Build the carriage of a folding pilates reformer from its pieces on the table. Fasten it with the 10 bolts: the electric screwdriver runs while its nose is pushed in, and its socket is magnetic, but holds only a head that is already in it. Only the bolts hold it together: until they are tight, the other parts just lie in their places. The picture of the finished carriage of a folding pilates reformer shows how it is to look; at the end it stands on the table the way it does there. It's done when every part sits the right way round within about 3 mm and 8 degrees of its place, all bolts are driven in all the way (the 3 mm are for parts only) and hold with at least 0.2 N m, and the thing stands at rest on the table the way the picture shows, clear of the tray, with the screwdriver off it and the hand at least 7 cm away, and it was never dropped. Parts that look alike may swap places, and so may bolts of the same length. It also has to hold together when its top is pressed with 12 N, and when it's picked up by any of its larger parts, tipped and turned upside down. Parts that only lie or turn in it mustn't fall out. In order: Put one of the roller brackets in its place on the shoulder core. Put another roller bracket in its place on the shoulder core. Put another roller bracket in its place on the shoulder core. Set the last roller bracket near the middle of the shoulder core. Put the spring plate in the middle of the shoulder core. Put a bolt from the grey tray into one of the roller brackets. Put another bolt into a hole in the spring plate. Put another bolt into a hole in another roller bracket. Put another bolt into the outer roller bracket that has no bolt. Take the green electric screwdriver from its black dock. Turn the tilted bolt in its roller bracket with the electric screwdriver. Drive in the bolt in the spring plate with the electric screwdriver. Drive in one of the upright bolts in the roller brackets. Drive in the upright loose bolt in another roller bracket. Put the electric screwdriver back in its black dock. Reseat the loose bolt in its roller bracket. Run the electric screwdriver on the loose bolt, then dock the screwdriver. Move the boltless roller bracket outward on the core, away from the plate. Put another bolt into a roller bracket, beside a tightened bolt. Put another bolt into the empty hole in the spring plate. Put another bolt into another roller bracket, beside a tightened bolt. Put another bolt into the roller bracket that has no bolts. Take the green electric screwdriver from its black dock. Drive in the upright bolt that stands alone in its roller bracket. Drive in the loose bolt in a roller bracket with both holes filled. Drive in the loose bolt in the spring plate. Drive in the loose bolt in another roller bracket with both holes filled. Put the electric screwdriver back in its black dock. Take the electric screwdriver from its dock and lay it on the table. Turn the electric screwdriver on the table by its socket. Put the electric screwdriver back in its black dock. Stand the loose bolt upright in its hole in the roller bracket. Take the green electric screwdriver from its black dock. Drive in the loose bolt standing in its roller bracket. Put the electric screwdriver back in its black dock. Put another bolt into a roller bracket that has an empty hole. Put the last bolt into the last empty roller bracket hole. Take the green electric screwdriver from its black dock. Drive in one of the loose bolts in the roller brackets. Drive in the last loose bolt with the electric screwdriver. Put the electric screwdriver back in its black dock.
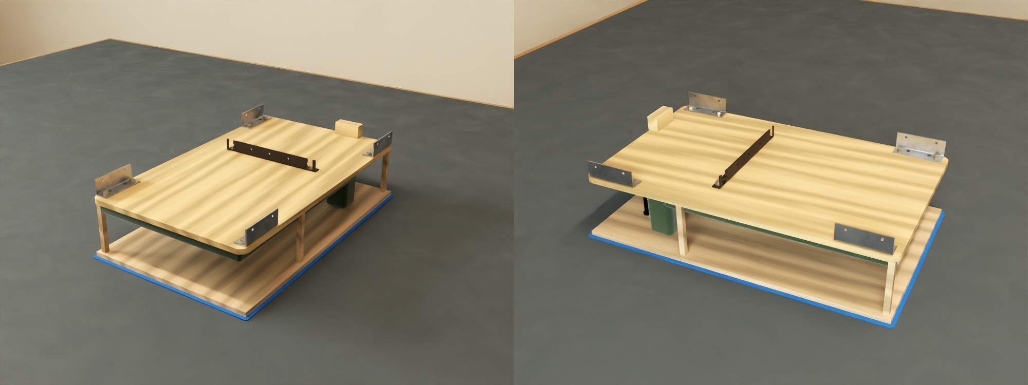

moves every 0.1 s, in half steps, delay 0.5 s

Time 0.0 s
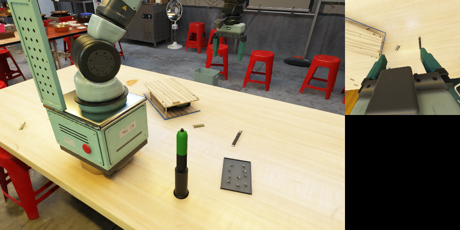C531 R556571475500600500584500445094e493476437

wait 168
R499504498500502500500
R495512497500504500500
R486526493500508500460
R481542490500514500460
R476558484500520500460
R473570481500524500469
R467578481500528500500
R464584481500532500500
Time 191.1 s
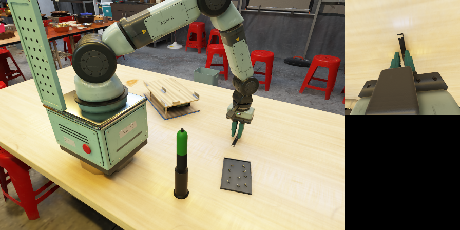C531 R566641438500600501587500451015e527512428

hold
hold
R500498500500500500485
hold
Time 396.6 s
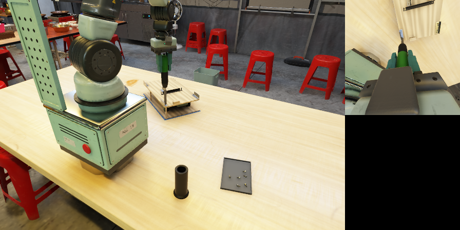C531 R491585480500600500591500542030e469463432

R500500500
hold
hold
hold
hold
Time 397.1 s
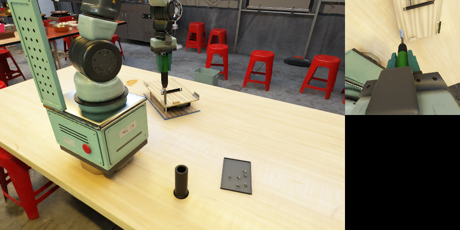C531 R491585479500600500591500542030e469464432

hold
hold
hold
hold
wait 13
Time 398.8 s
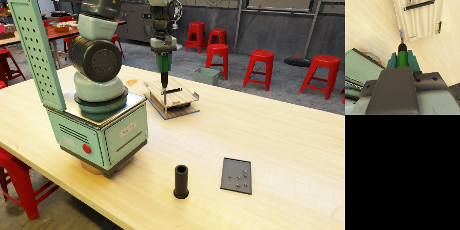C531 R491585479500600500591500542030e469464432

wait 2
R498500501499500498500
R495500504497500497500
R494500508495500494500
R492500509495500494500
R491500508495500494500
R489500509493500492500
R491500511493500492500
R491500511493500492500
R492500509495500494500
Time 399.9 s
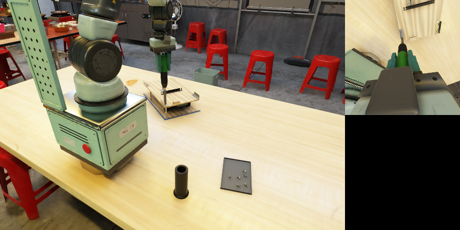C531 R490585481503600497591499542030e468464434

R492500509495500494500
R492500507496500495500
R494500505498500494500
R497500503
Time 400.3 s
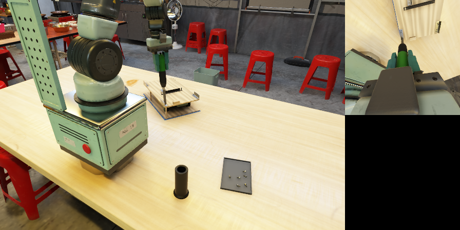C531 R488585482507599492591496542030e467465437

R498500501499500498500
hold
hold
R500500500
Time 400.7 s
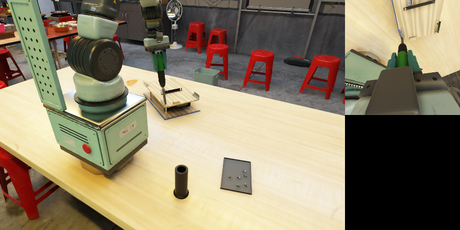C531 R487585484511599489591494542030e465465440

hold
hold
hold
hold
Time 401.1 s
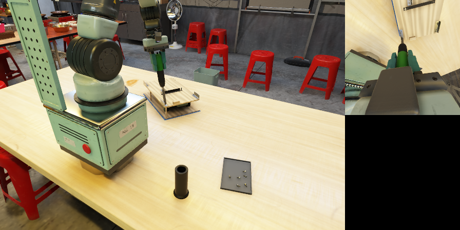C531 R486586484512599488591494542030e465465440

Re491500505
hold
hold
hold
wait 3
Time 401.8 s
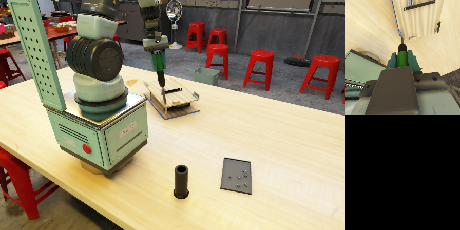C531 R486586484512599488591494542030e464465441

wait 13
R499500498
R500500500
hold
hold
hold
hold
hold
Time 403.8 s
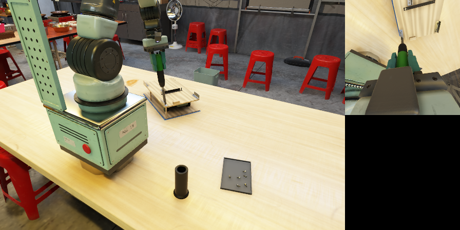C531 R486586484513599488591493542030e464465441

hold
hold
R500498500
hold
R500500500
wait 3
R502500499
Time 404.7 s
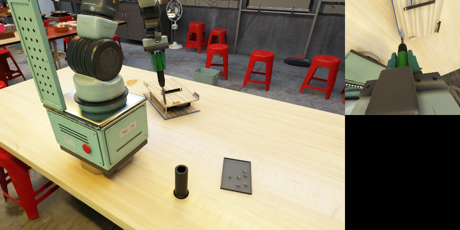C531 R486586484513599488591493542030e464465441

hold
hold
hold
hold
hold
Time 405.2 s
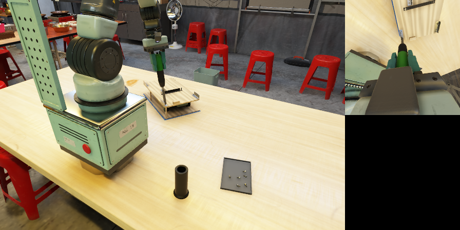C531 R486586484513599488591493542030e464465441

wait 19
R500500500
hold
hold
R500498503
hold
R500500503
hold
R498500501
hold
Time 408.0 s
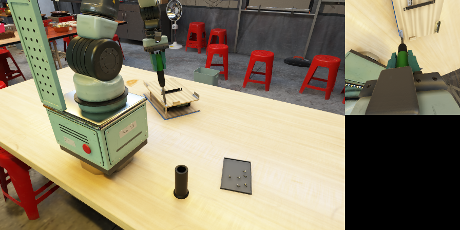C531 R486586484512599488591493542030e464465441

R499500498
hold
hold
hold
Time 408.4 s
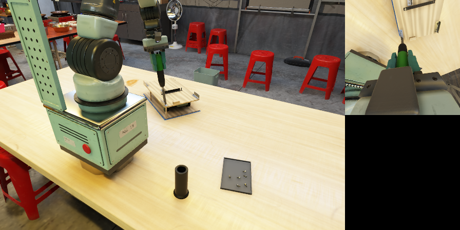C531 R486586485513598488591493542030e464465441

hold
hold
hold
R502500499
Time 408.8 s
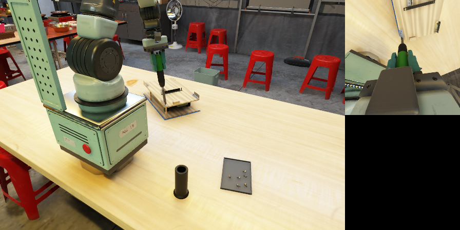C531 R486586484513598488591493542030e464465441

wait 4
R502498499
hold
R500500500
hold
hold
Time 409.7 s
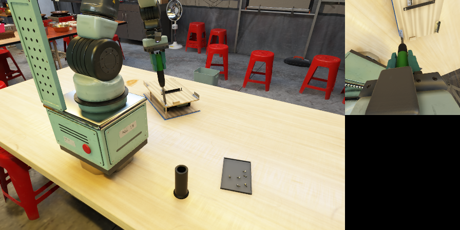C531 R486586484513599488591493542030e464465441

hold
hold
hold
hold
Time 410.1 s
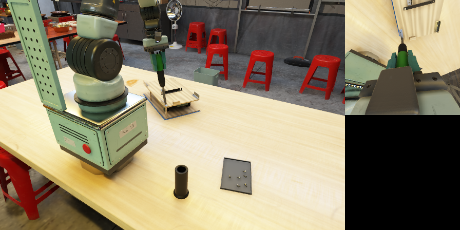C531 R486586484513598488591493542030e464465441

hold
Re493500504
hold
hold
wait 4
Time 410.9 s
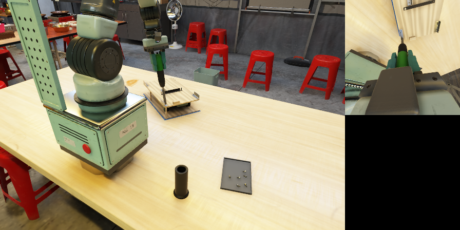C531 R486586484513598488591493542030e463465441

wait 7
R500502500
R500506500
R500508500
R500508500
R502508499
hold
R499504498
R499504498
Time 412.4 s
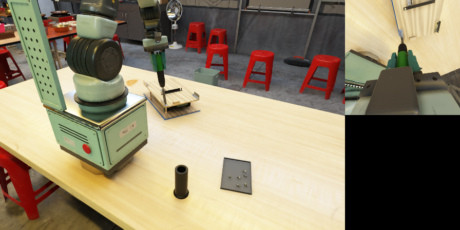C531 R486586484513598488591493542030e463465442

hold
R502506499
hold
hold
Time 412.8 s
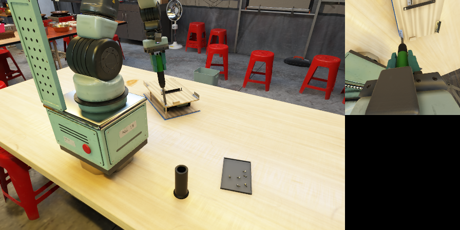C531 R486587484513598488591493542030e463465442

hold
R500506500
hold
hold
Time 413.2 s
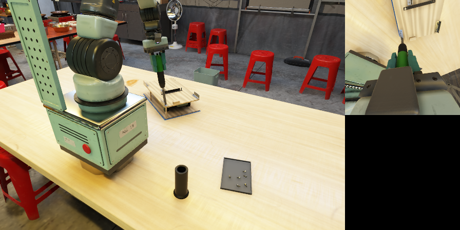C531 R486587484513598488591493542030e463466442

R502506499
hold
hold
hold
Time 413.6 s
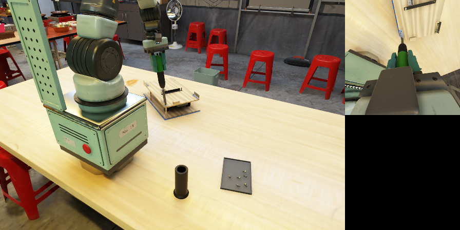C531 R486587484513598488590493543030e463466442

R502506496503498503500
R505504493
R506504492504500505500
R508504493505500506500
R509506492505500506500
